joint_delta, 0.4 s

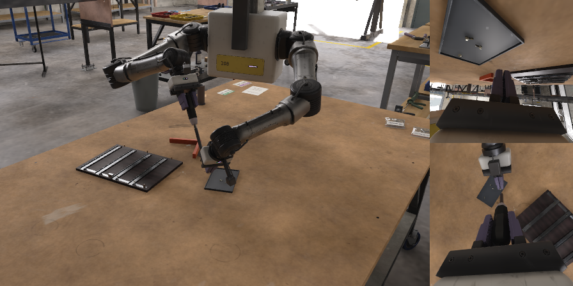R joints 67 36 -63 123 62 -78 30, 484 -56 238, 39 46 -80, 76 -65 0, 27. L joints 75 18 -93 59 120 -78 75, 577 56 66, -40 -45 -80, 68 -73 7, 2. Torso joints 284. Base. Camera 1660 472 705, -85 -31 -43, -35 94 2

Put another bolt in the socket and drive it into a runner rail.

R500500501501500500501473 L518510499558504519628499 B500500500
